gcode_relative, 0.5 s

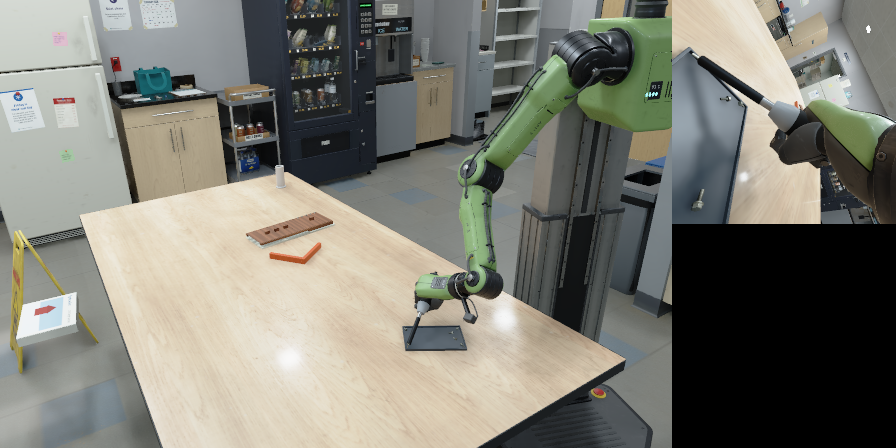R 48 -511 37, -58 6 -81, -46 -84 27, 0, tips 35 64 102, 20 38 68, 5 37 67, -10 34 61. Base. Camera 1153 -919 778, -91 15 -40, 18 98 -4

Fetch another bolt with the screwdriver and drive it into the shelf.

G91 G1 X-4.5 Y2.9 Z5.6 A-0.3 B0.5 C0.2 S0.0
M100 (index) 0.3 -1.0 0.0
M100 (middle) 1.4 0.0 0.0
